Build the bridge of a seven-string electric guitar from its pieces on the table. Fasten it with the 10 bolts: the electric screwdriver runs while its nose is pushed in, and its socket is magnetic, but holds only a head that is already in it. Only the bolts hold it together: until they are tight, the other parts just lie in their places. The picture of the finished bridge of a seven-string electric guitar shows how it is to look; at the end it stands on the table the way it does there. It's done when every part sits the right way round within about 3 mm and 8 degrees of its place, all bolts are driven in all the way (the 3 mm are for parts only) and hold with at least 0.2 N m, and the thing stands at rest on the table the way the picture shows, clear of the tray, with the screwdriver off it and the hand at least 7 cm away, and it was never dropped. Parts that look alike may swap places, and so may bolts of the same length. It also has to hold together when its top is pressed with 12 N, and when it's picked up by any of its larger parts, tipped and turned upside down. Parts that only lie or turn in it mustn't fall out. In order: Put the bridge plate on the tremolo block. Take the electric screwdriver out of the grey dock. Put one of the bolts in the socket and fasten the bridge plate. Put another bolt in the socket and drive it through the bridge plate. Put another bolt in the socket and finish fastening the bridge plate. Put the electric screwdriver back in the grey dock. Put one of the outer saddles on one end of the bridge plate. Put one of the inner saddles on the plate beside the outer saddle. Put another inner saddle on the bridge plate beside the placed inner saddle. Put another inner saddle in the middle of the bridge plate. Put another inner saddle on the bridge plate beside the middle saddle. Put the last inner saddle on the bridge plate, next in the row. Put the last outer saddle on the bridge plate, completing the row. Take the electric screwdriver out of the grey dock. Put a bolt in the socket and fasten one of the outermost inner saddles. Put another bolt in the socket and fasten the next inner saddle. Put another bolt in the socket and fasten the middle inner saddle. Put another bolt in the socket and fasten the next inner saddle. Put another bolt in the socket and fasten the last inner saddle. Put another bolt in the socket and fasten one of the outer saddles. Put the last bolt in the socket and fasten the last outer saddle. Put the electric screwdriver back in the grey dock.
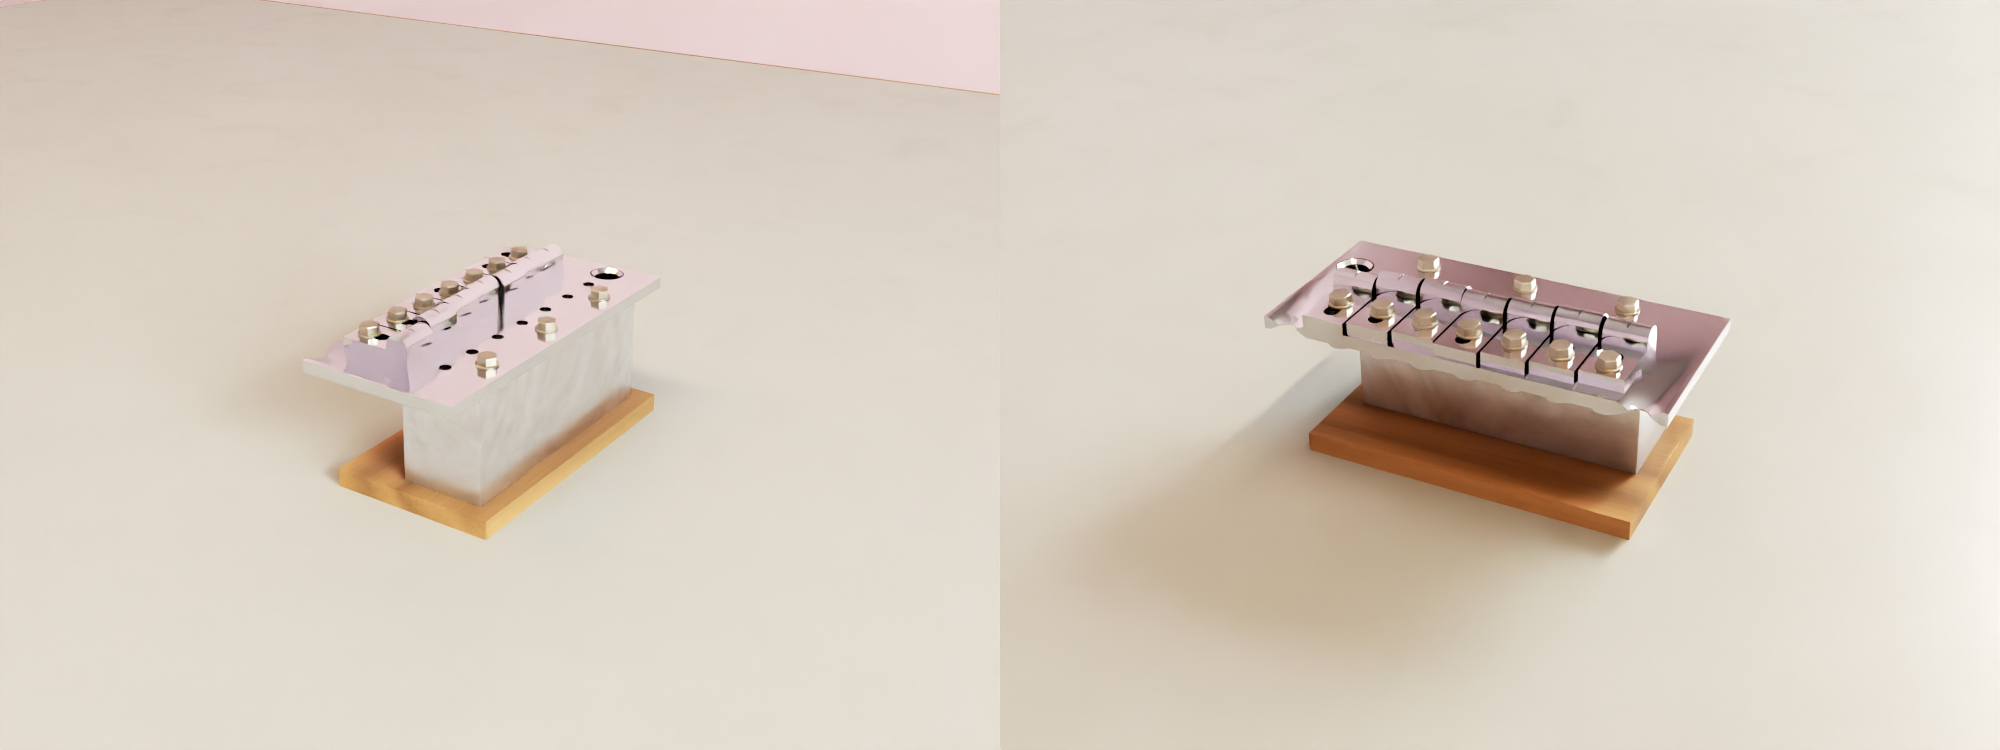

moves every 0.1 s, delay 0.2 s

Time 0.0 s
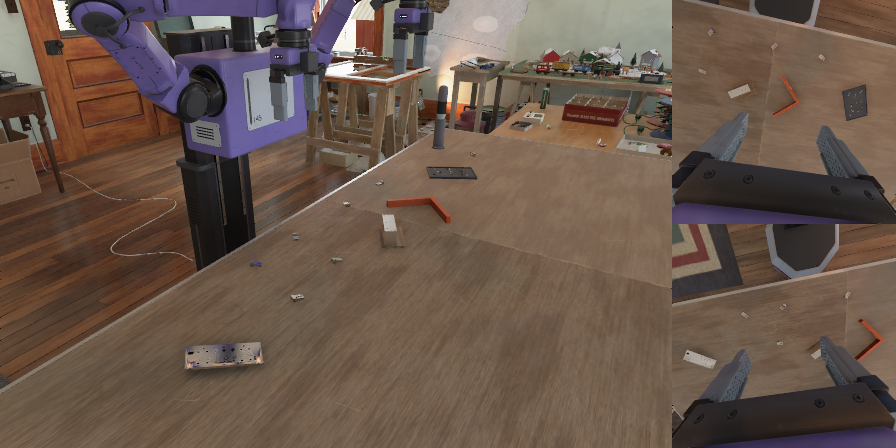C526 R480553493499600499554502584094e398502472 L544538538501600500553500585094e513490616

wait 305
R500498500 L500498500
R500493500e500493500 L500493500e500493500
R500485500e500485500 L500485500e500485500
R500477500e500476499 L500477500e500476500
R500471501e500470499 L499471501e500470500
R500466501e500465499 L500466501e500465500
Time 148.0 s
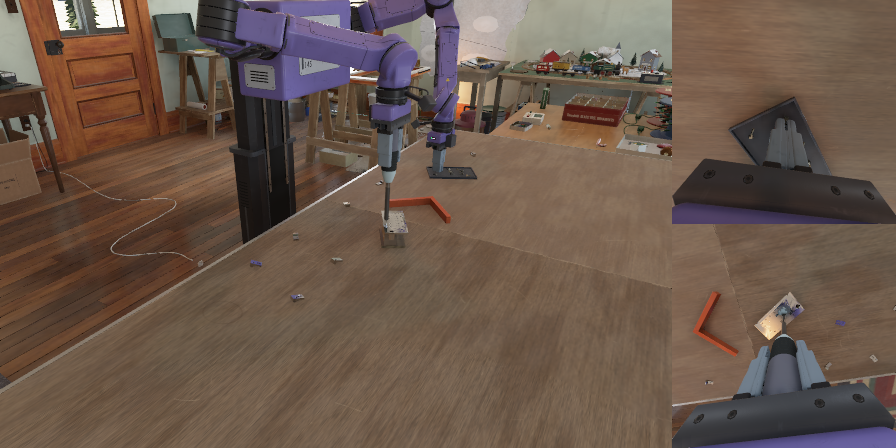C526 R529581495502600500446501416034e448510485 L583627609500600500564500577002e580503655

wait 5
R500500500
R500504500
R500508500
R500510500
R500508500
hold
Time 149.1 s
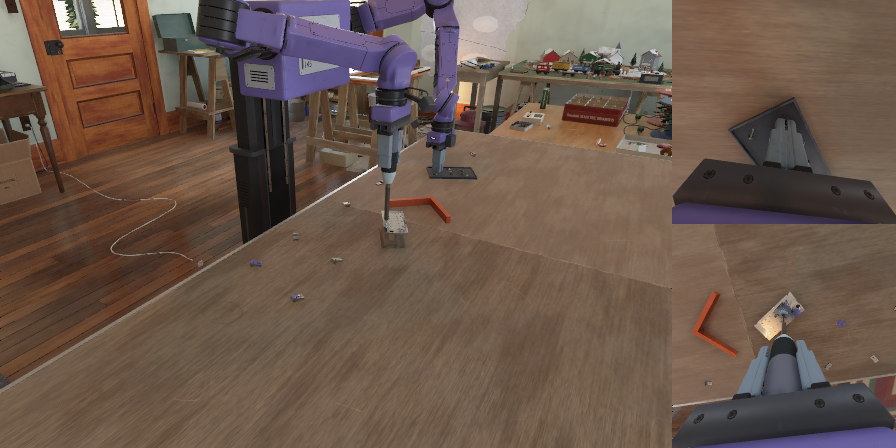C526 R529582495502600500446501416034e448510485 L583627610501600500564500577002e580503655

R499506500
hold
hold
R500505500
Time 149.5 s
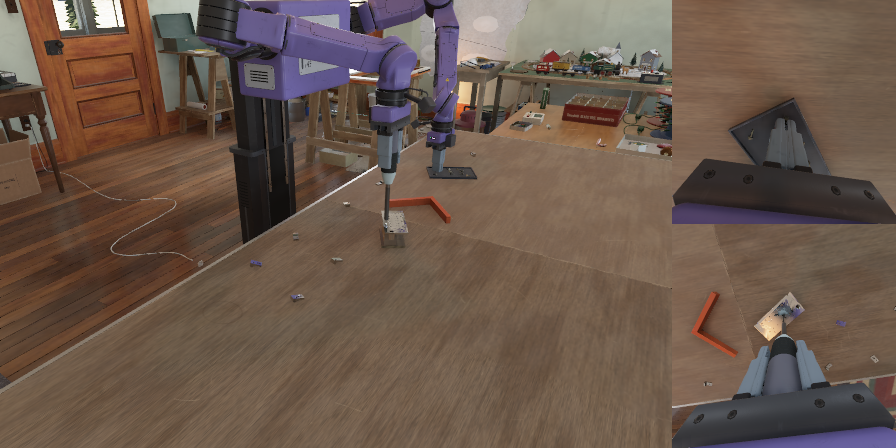C526 R529582496502600499446500416034e448510485 L583627610501600500564500577002e580503655

hold
R500505500
hold
hold
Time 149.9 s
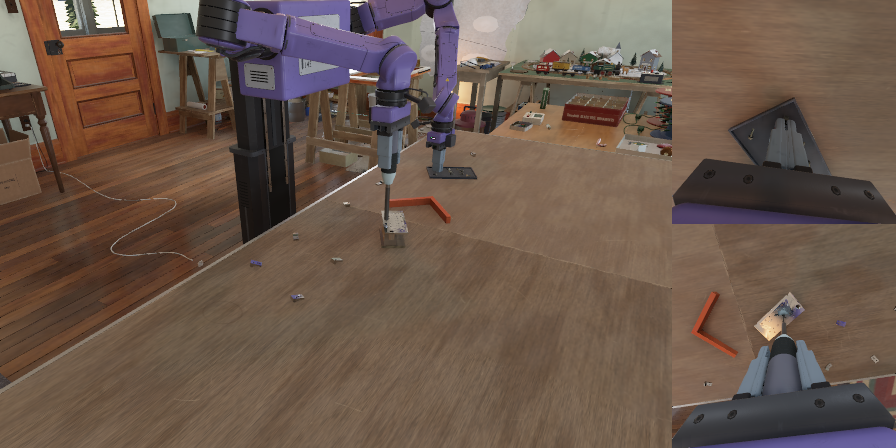C526 R529582496502600499446500416034e448510485 L583627610501600500564500577002e580503655

R500505500
hold
R500506500
hold
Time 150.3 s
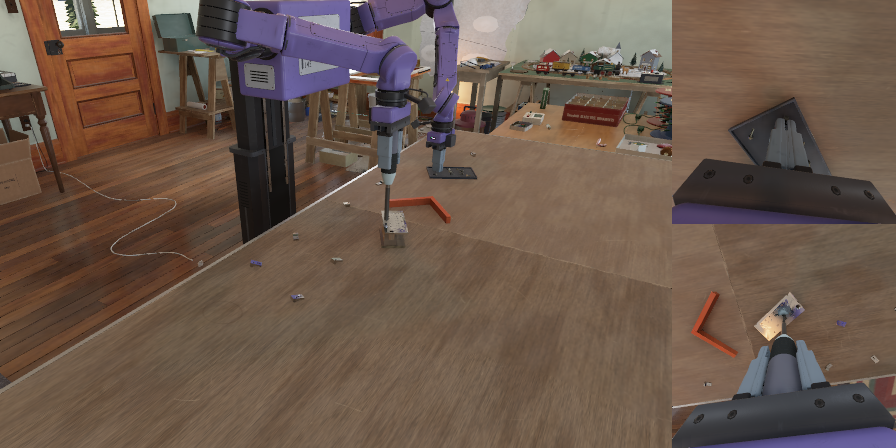C526 R529582496502600499446500416034e448510485 L583627610501600500564500577002e580503655

hold
hold
hold
hold
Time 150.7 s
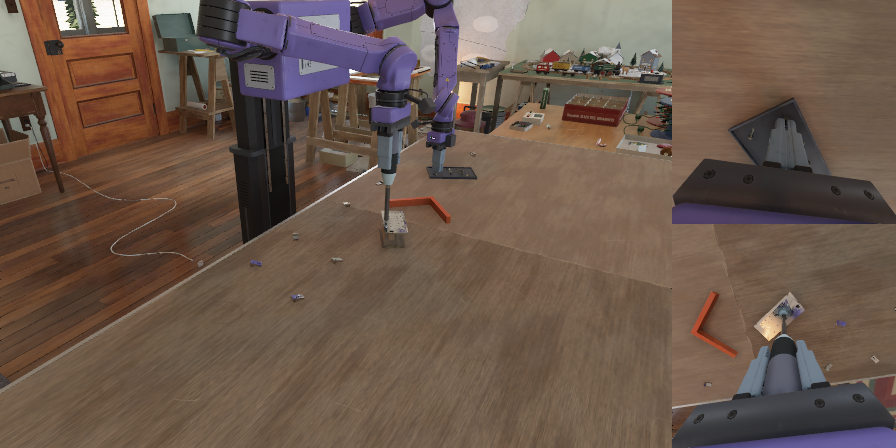C526 R529582496502600499446500416034e448510485 L583627610501600500564500577002e580503655

hold
hold
hold
hold
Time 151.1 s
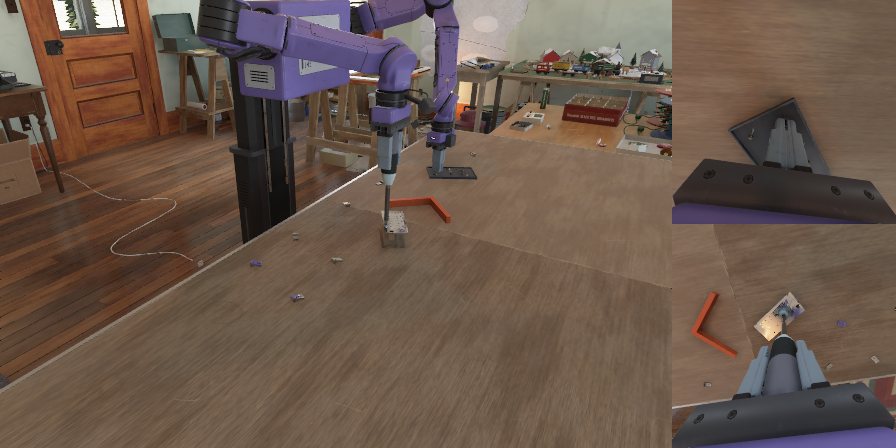C526 R529582496502600499446500416034e448510485 L583627610501600500564500577002e580503655

hold
R499505500
R499506500
hold
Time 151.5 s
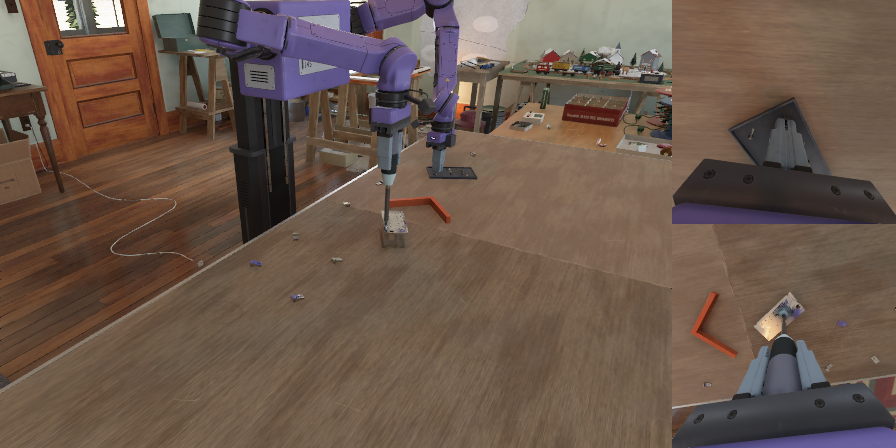C526 R529582496502600499446500416034e448510485 L583627610501600500564500577002e580503655

hold
hold
hold
hold
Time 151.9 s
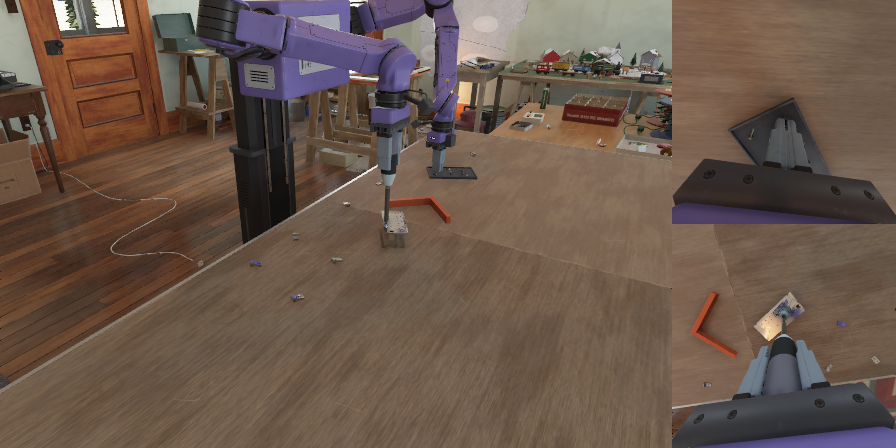C526 R529583496502600499446501416034e448511485 L583627610501600500564500577002e580503655

hold
hold
R500505500
hold
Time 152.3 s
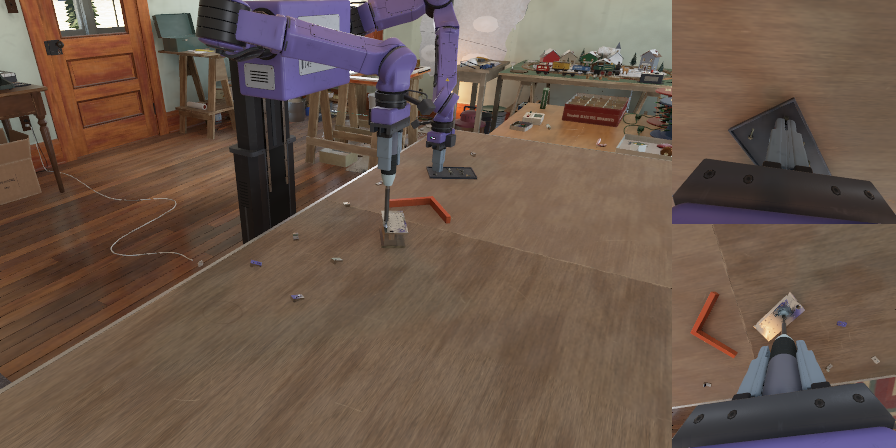C526 R529583496502600499446501416034e448511485 L583627610501600500564500577002e580503655

R500505500
hold
hold
hold
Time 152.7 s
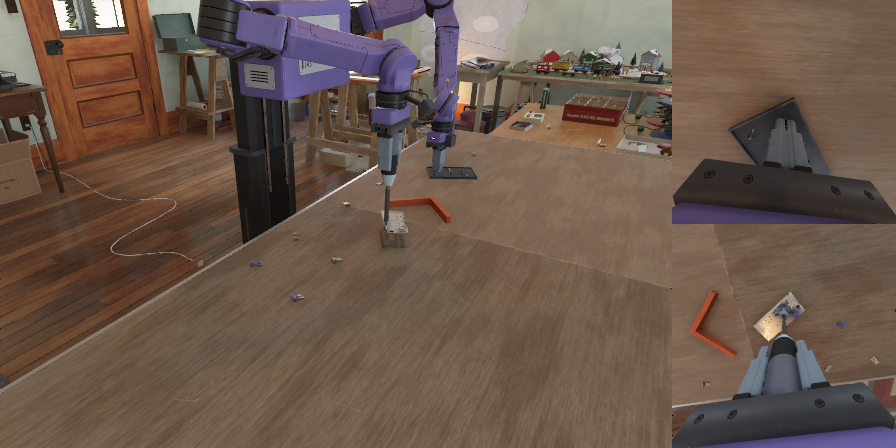C526 R529583496502600500446501416034e448511485 L583627610501600500564500577002e580503655

hold
hold
Re536410536
hold
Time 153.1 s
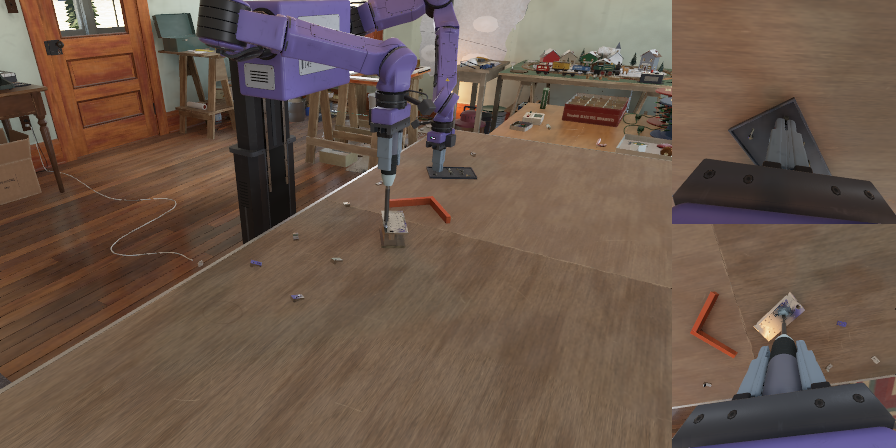C526 R529583496502600499446500416034e448511485 L583627610501600500564500577002e580503655

hold
hold
hold
hold
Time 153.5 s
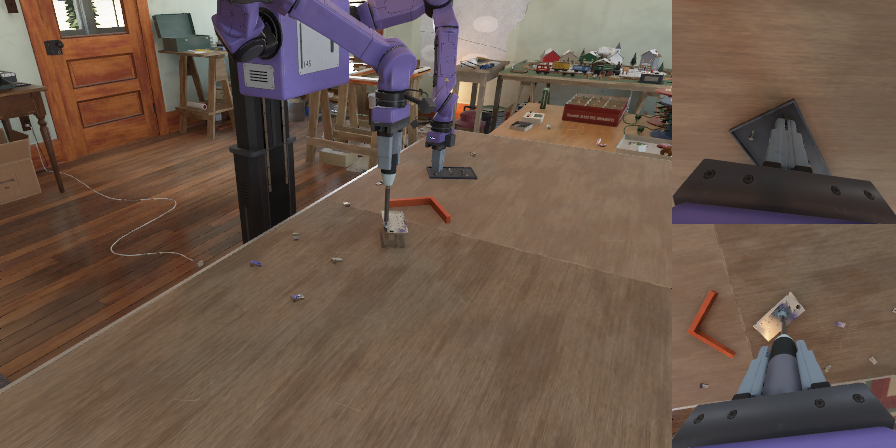C526 R529583496501600498446499416034e457489494 L583627610501600500564500577002e580503654

hold
hold
hold
hold
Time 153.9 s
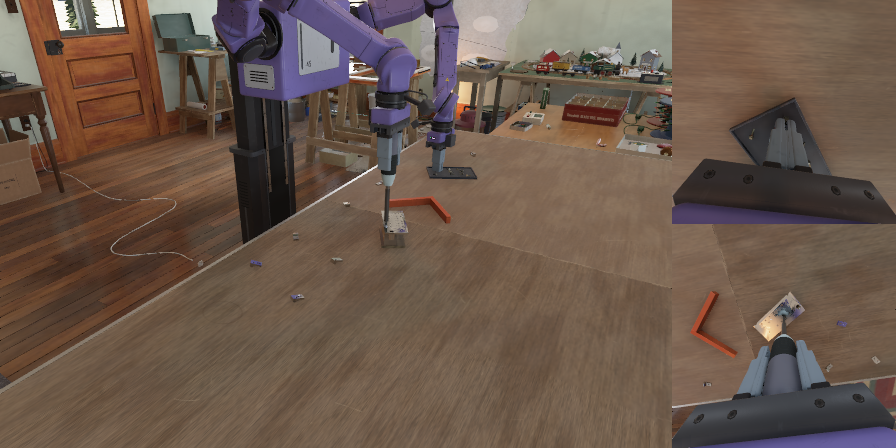C526 R529583496502600499446501416034e457488495 L583627610501600500564500577002e580503655

hold
hold
hold
hold
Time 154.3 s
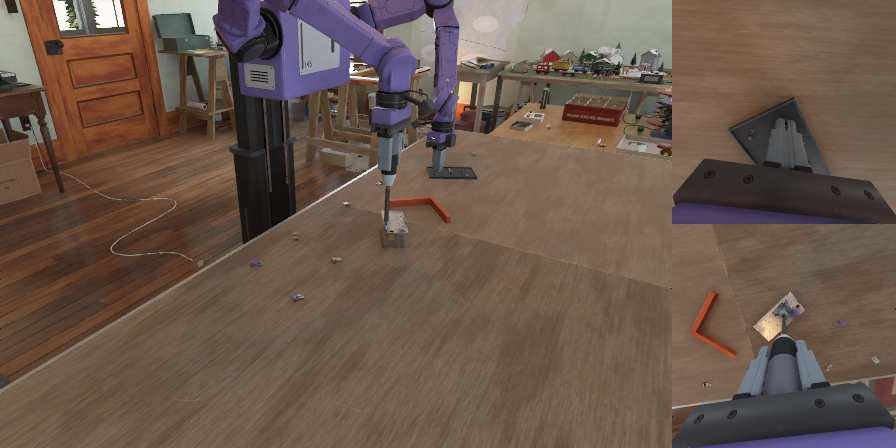C526 R529583496502600500446500416034e457487495 L583627610501600500564500577002e580503655

hold
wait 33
R500503500 L500498499
R500494500 L498489497500498503500
R500483500 L496481493499495506500
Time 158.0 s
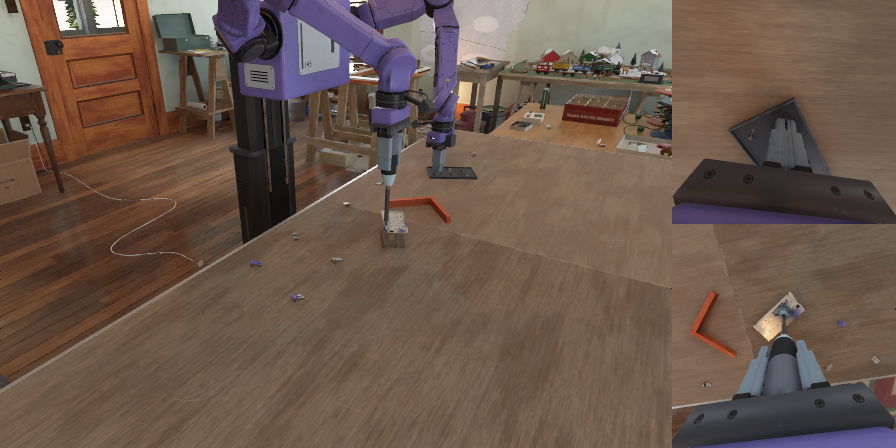C526 R529583496502600499446500416034e457487495 L583627610501600500564500577002e580503655

R499473500 L491481484499491510500
R501463503 L487485476498488514500
R507461513 L483491471498487516500e505517502
R514462523 L482493468497486517500
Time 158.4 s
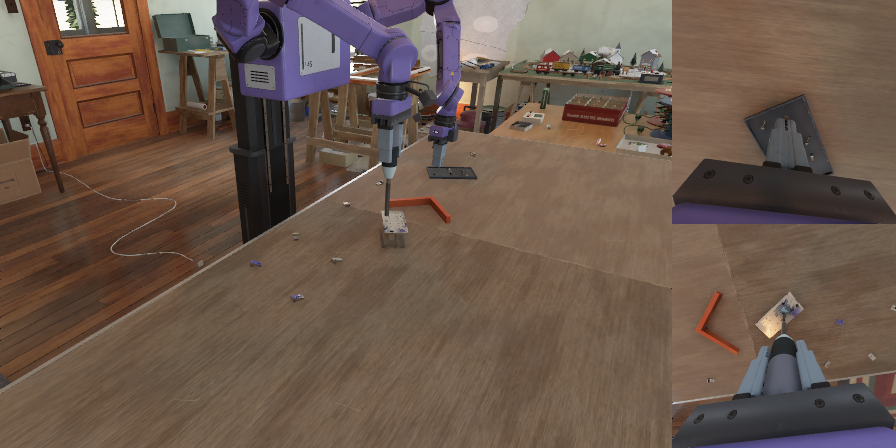C526 R529576495502600500446501416034e455486495 L581621606492600499558505581002e580502658

R520464532 L482494466497485517500
R521465537501500500500 L483494465497485517500
R519468536 L482493465497486517500
R515472530501500500500 L482492466497486517500
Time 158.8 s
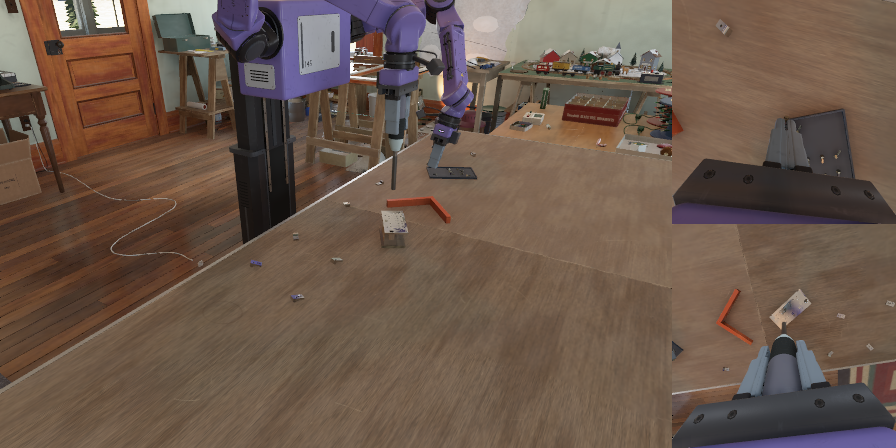C526 R535562506502600500446501416034e457477501 L574619593470595492537520591002e582509656

R512478523 L483492466497486517500e502522494
R509485516 L484493465497485517500
R505491509 L483493465497485517500
L483493465497485517500
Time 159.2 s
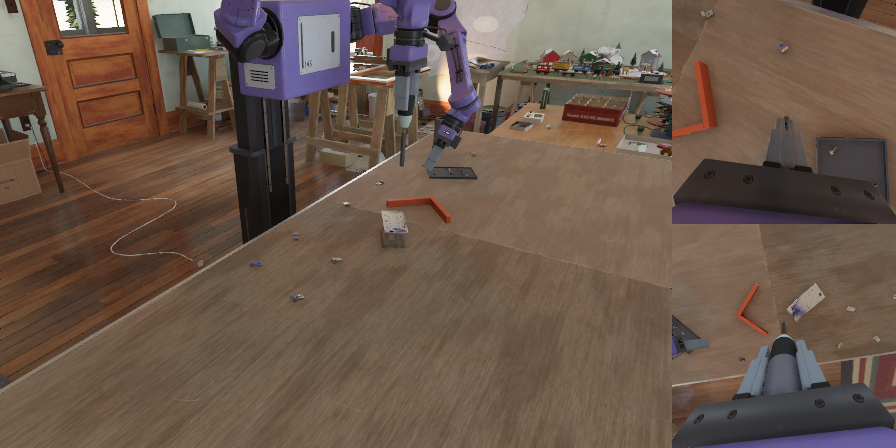C526 R539553515501600501446502416034e461473506 L568616580453586482515528595002e582516653

L482493465497486517500
L483493465498486517500
L483493465498485516500e498523492
L484493465498485516500
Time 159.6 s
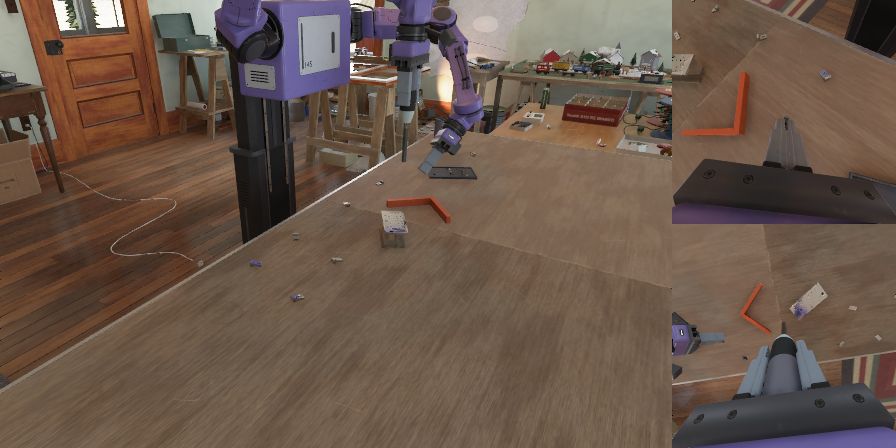C526 R540552516502600501446502416034e461473507 L563614569441575471495532595002e582522650

L484493466497485516500
L484494466497485517500
L485493465497485517500
L486492465497485517500
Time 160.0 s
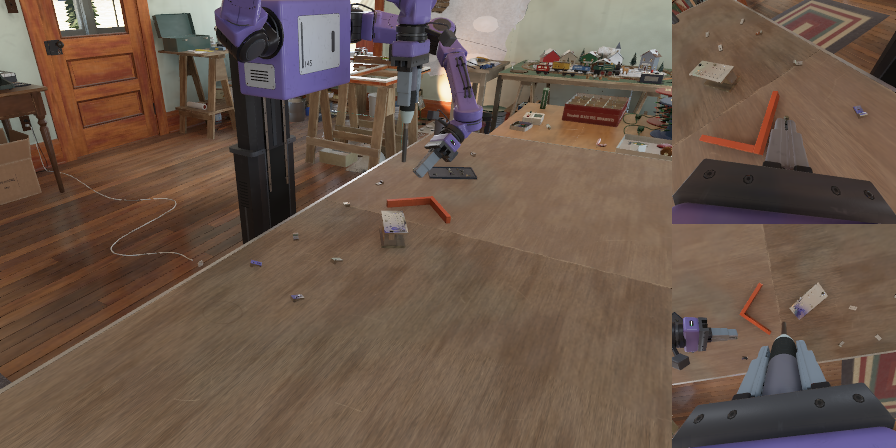C526 R540552516501600501446502416034e461473507 L556611555432559456468530590002e581532646

L487492464497485516500
L487492464498485516500
L486493464498485517500
L486493465498485517500
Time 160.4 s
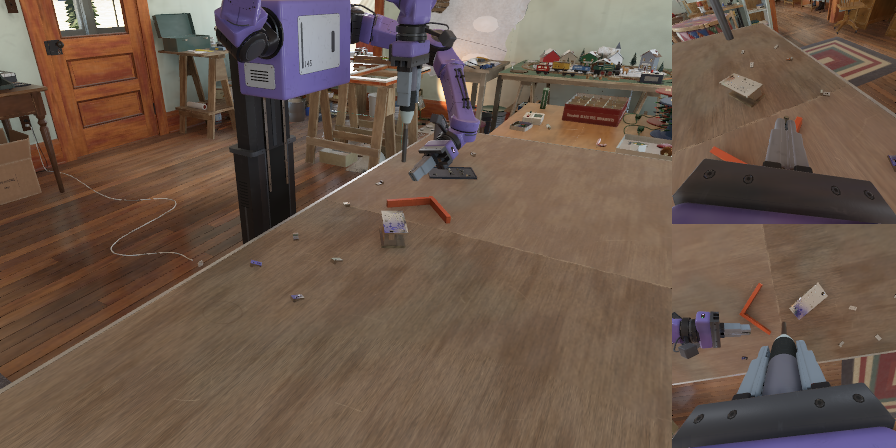C526 R540552516501600501446502416034e461473507 L551609544431545444449525582002e579538643

L485493466497485517500
L486492466497485516500
R500499501 L487492467498485516500e487528493
L488492468498486516500
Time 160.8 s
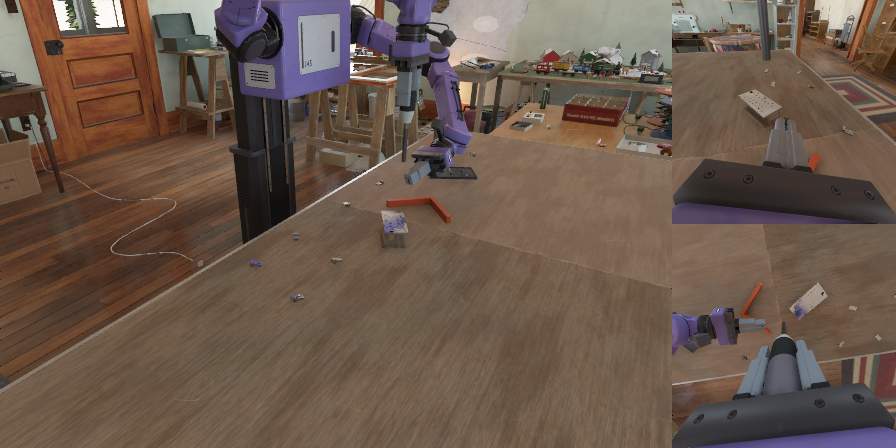C526 R540552516501600501446502416034e461473507 L546606531434528430431514571002e576546639

L490494472498488514500
L492495477498490510500
L495497486499494506500
hold
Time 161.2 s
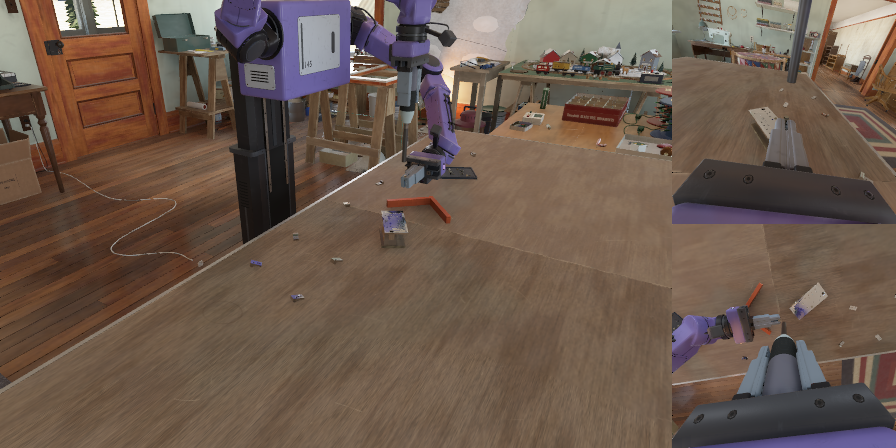C526 R540552516502600501446502416034e461473507 L542604519442514419419501558002e571555636

hold
hold
hold
hold
L499500501500500500509
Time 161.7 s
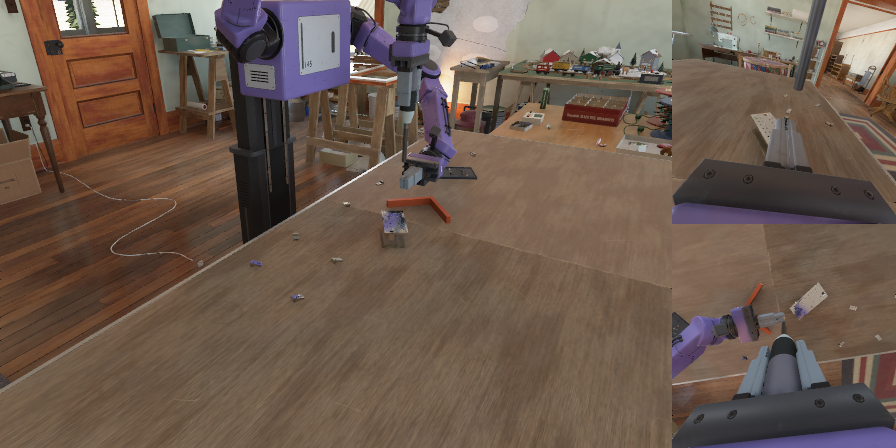C526 R540553516501600501446502416034e461473507 L541603517445512417417498555002e569558635

hold
hold
hold
L500500500
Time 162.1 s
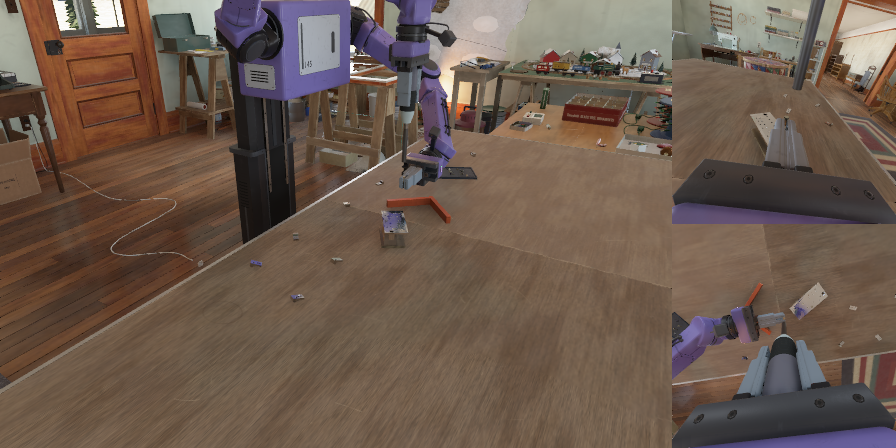C526 R540553516501600501446502416034e461473507 L541603517445512417417498555002e569558635

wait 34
R500499500
R500506500
R501514499
R502520499
R502521498
R502515498
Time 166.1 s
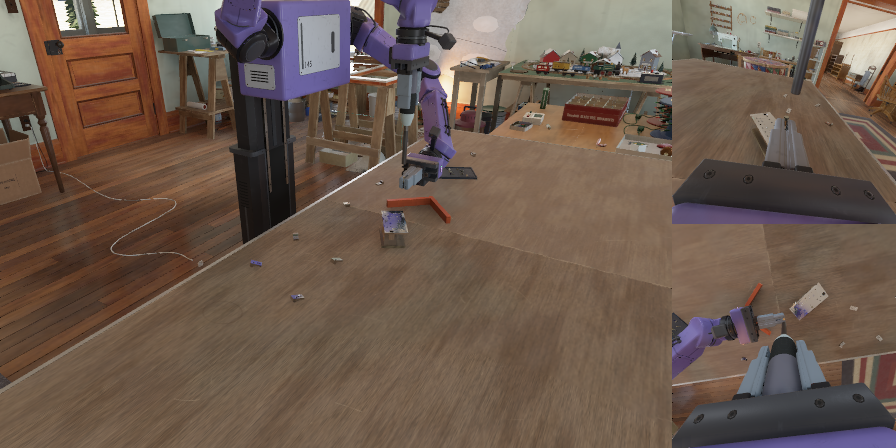C526 R540555516501600501446502416034e462474506 L541603517445512417417498555002e569558635

R500509499
R500504501 L500499501
R499503501
R500504501
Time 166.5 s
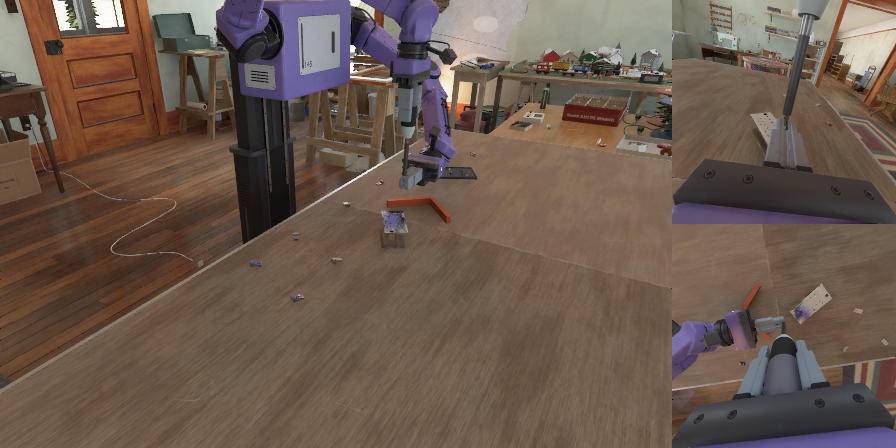C526 R541562515501600501446502416034e465476505 L541603517445512417417498555002e569558635

R500505500
R500506500
R499506501
hold
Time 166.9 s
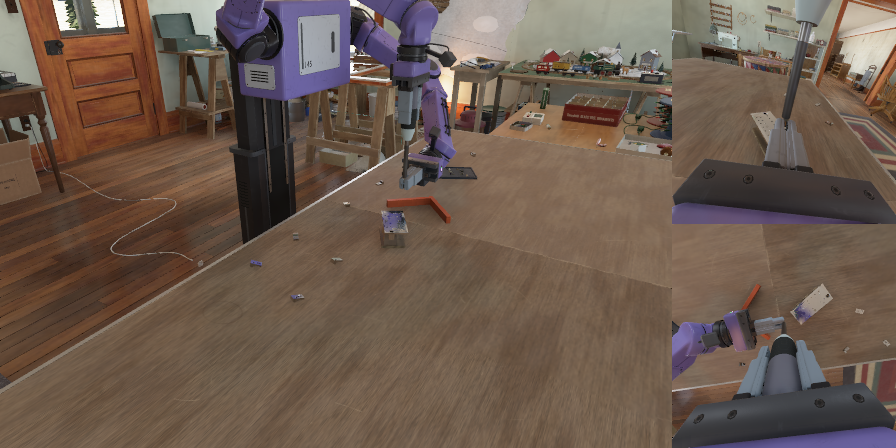C526 R541563515501600501446502416034e465476505 L541604517445512417417498555003e569558635

hold
hold
R500502500
R500499500
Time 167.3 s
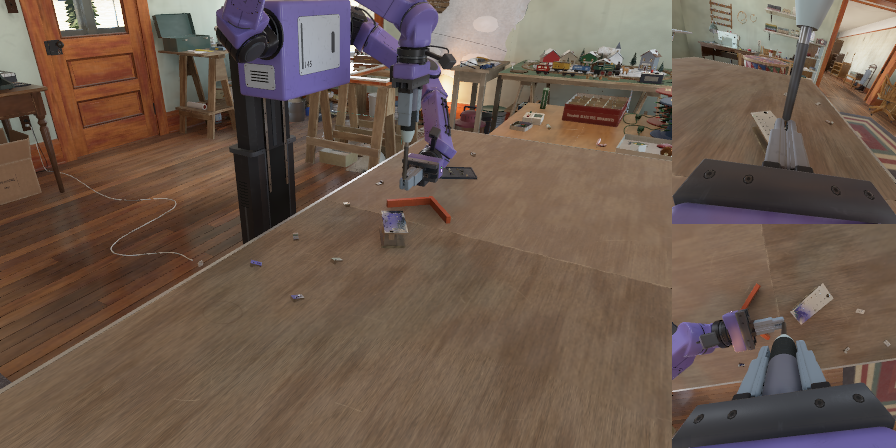C526 R541564515501600501446502416034e465476505 L541604517445513417417498555003e569558635

R500497501 L500498500499500500509
R500496501
hold
hold
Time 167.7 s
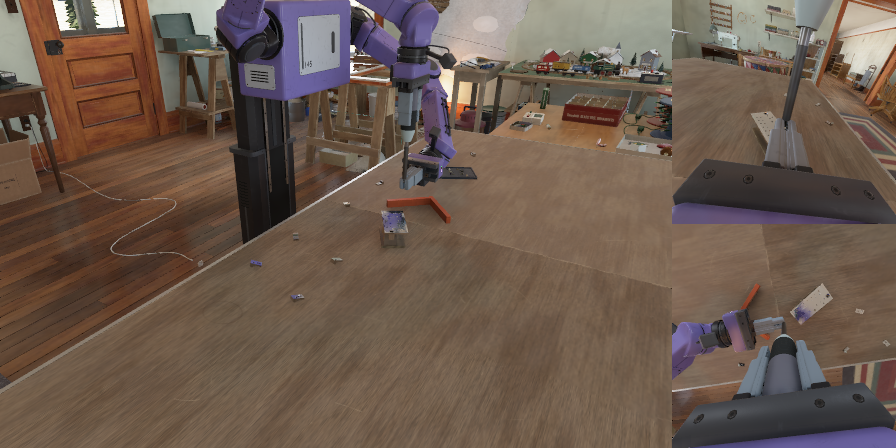C526 R541563515501600501446501416034e465476506 L541603517445512417417498555003e569558635

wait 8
L499499500
hold
hold
hold
hold
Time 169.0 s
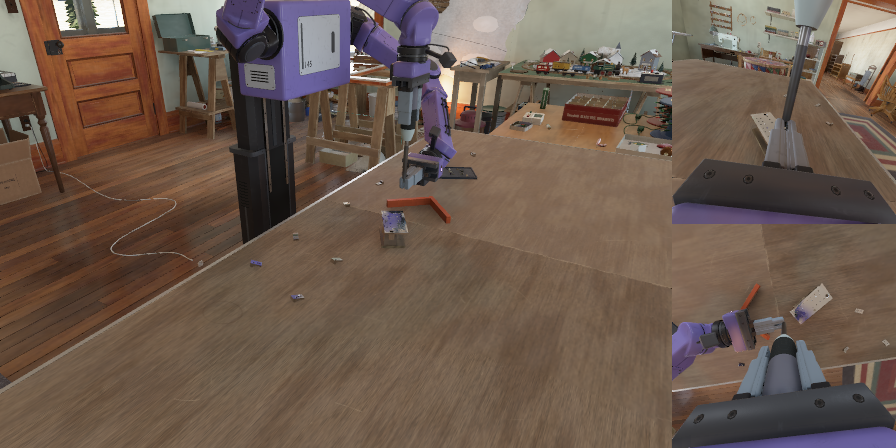C526 R541563515501600501446501416034e465476506 L541603517445512417417498555003e569558635

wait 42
L500500500500500500515
L500500500500500500513
hold
hold
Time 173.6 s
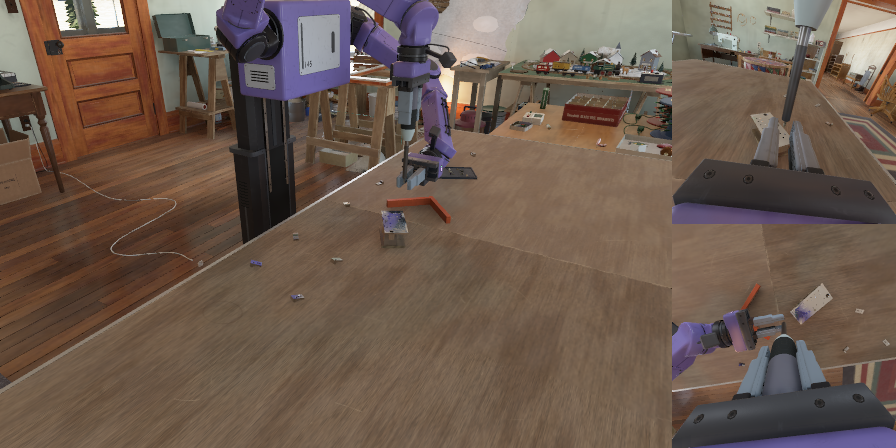C526 R541563515501600501446502416034e465476505 L541603517445512417417498555017e569558635

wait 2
R498497498 L502498504500501499500
R495495492 L506493512500502499500
R491498481 L511489522499505496500
R486508467e483513484 L515488531498510492500
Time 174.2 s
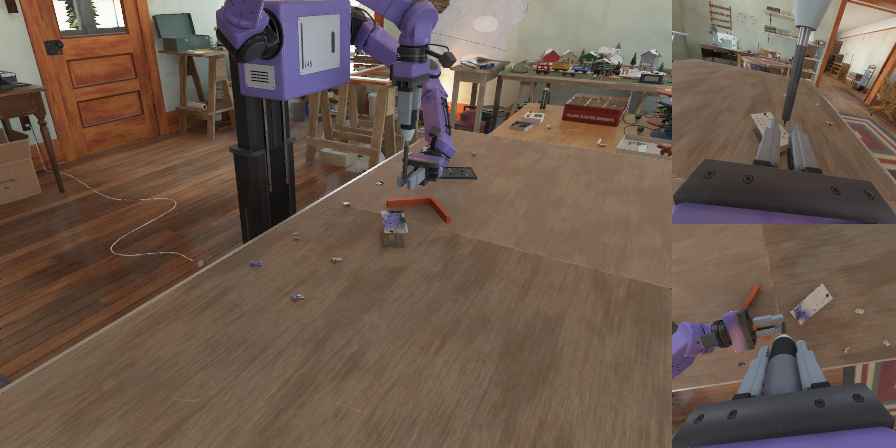C526 R541563515502600501446502416034e465476505 L542603518445512418417499556016e569558635

R481519457 L518488535498514489500
R478525451 L518489537498516487500
R479525453 L518489537499517486497
R481521459 L517490538499517486509
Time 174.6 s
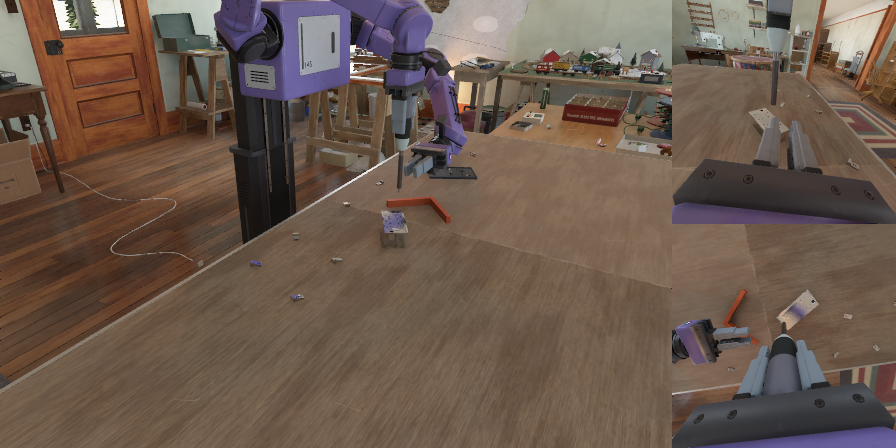C526 R536566503502600501446502416034e459480501 L547599529437517424424508565016e575551641

R485518470 L518490538501516485497
R491516481 L518492537501515485500
R496513491 L519494536502515484500
L520497537503515484500e506476512
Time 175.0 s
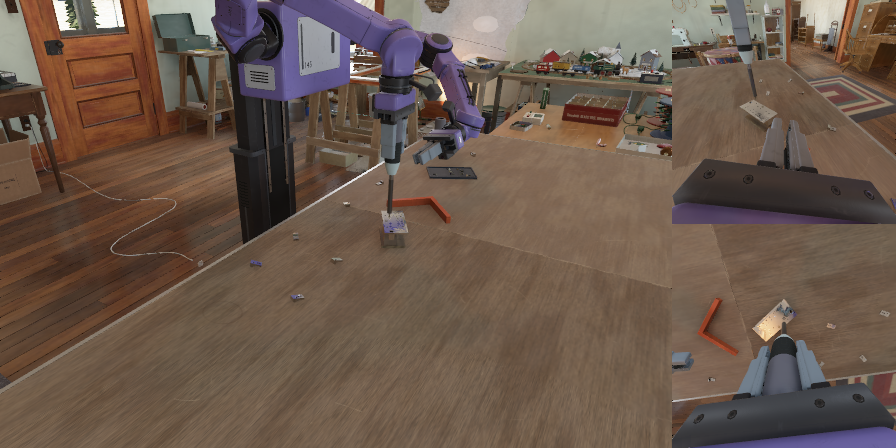C526 R529575488502600501446502416034e453487494 L555595544427531439443522579009e580538648

L520499537504514483500
L520502537504513482500
L520503537504512482500
L520505536505511482500
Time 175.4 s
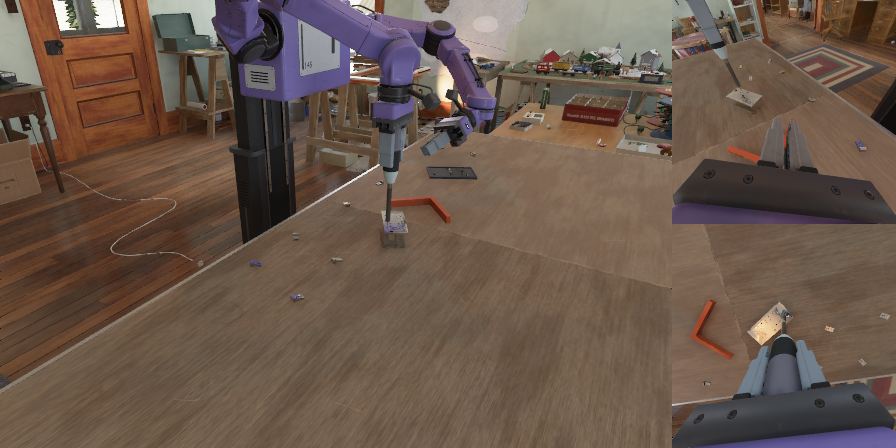C526 R529578487501600501446502416034e454488494 L563594557426549453463529588009e582529653

L520507536506510482500
L521509534506509481500e500480513
Re499500499 L520511533506508480500
L520513532506508480500e499483512
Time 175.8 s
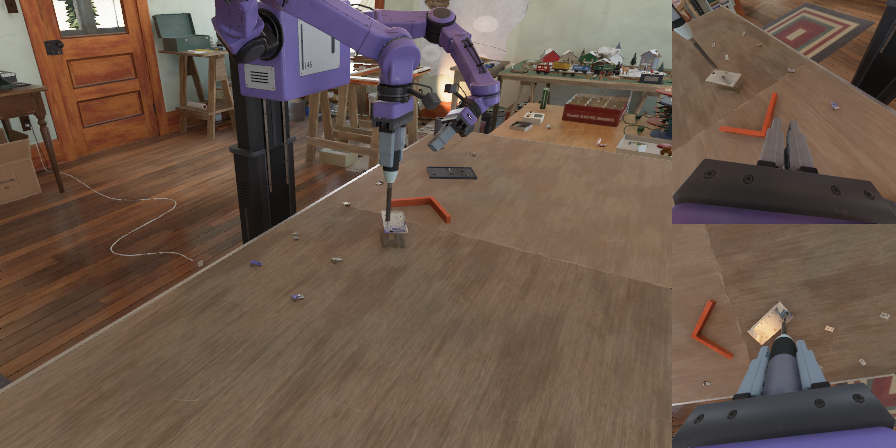C526 R529578487501600501446502416034e454488494 L570596569434567466481529594009e583521658

L521514531507507480500
L521517532507506480500
L521515530506505480500
L519516529506504480500
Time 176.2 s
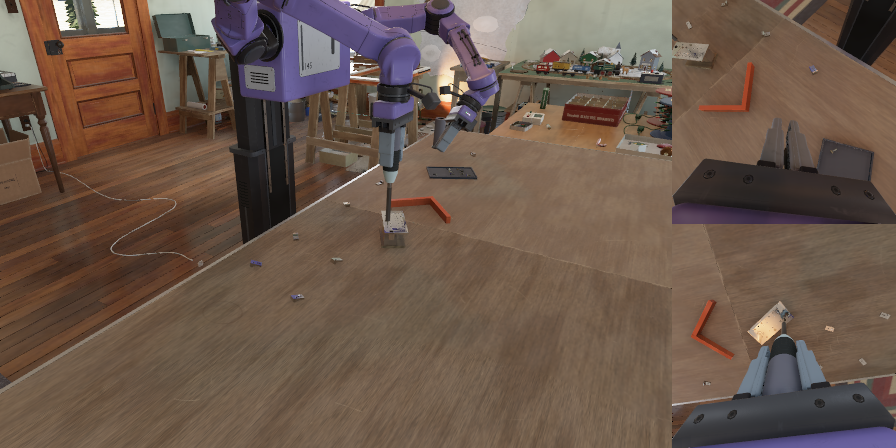C526 R529578487502600501446502416034e453489494 L578601581451584477496524597009e582514662

L519517528506503480500e498485507
L519517527506503479500
L520516526506502479500
L520516525506502479500e497484498
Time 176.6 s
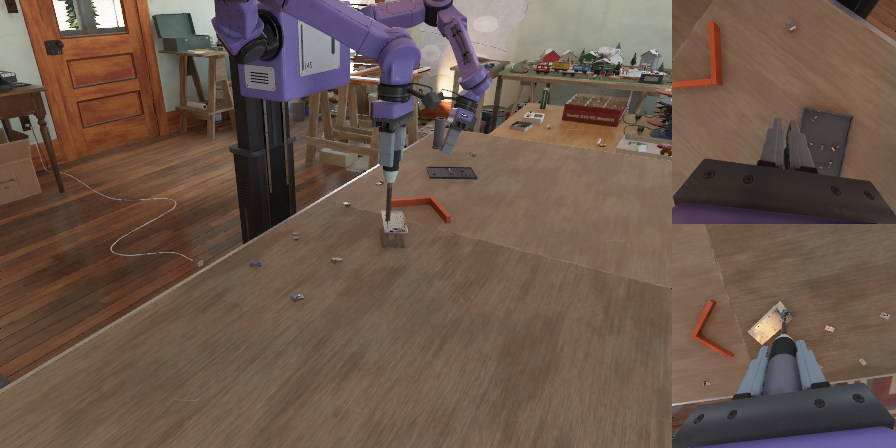C526 R529577487501600501446502416034e453489494 L584606590470594484504518598009e582510664

L520515524506501479500
L519515523506501479500
L518515522505500479500
L517515520504500480500e496487482
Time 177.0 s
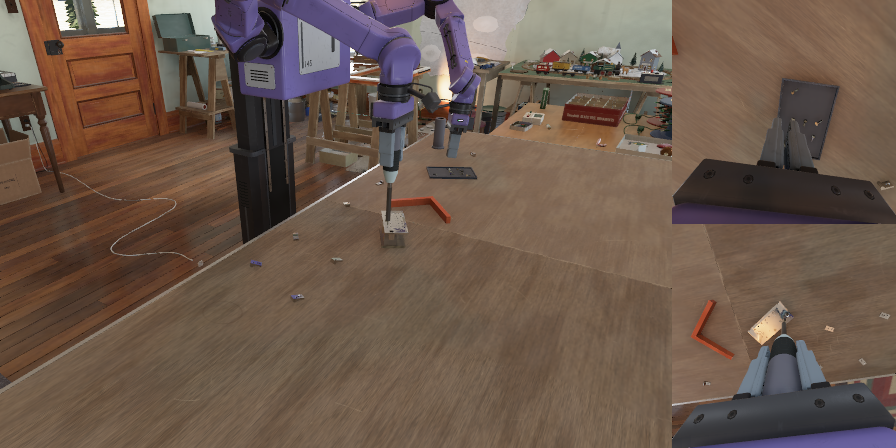C526 R529577487501600501446502416034e454488494 L591613600498600493511507599009e580502663

L512516516503500483500
L506517510502500489500
L502514505501500494500
L500509502
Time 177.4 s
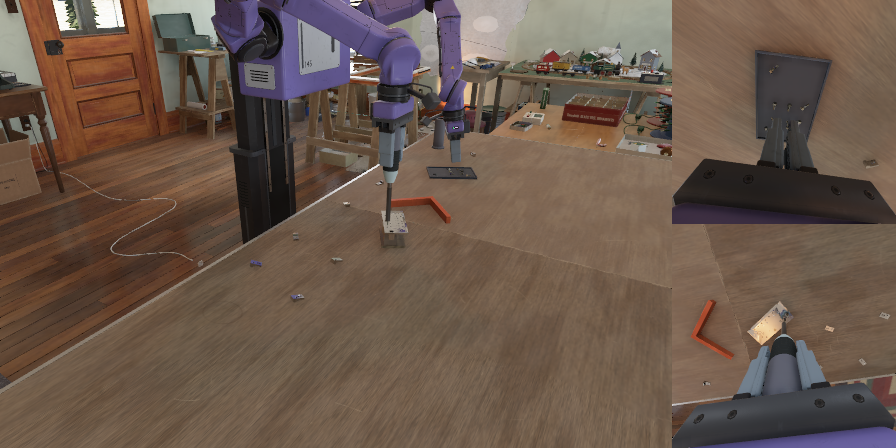C526 R529578487502600501446502416034e454488494 L596618606519598497511501599009e579499657

hold
hold
hold
hold
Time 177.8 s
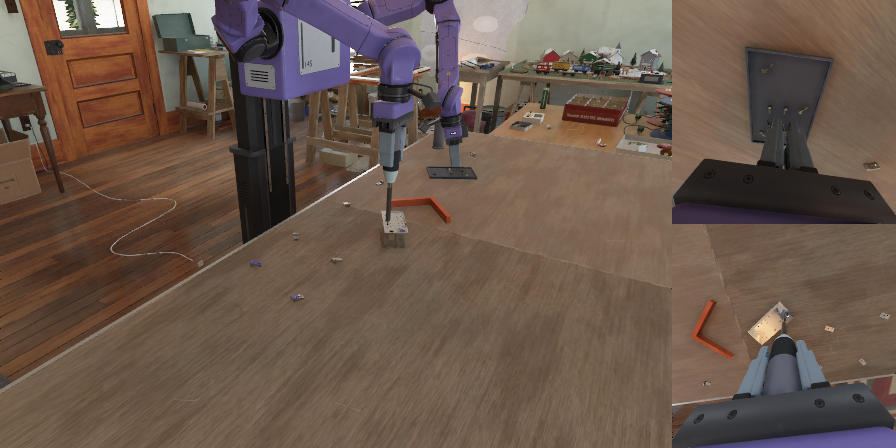C526 R529578487502600501446502416034e454488494 L596621606521598497511500599009e580500655

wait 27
L500501500
L500503500500499500500
L500504500
L501505500
L501505500500499500500
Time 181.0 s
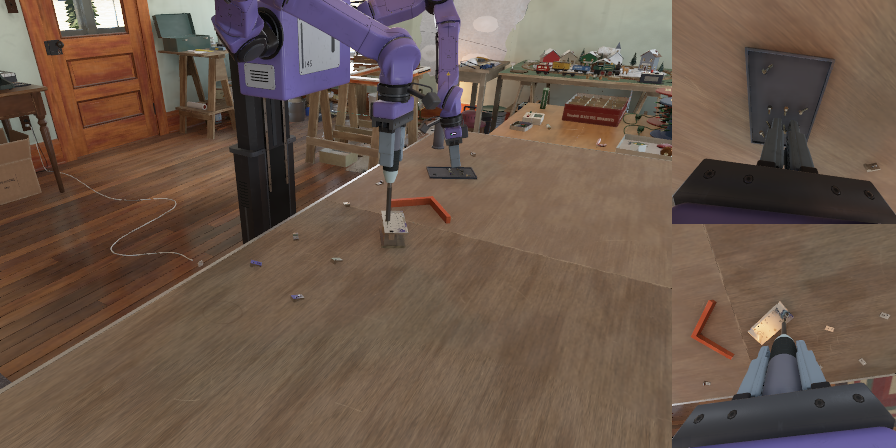C526 R529578487502600501446502416034e454488494 L596622606521598498511500599009e580501655

L501505500
L500504501
L500504501
L500505501
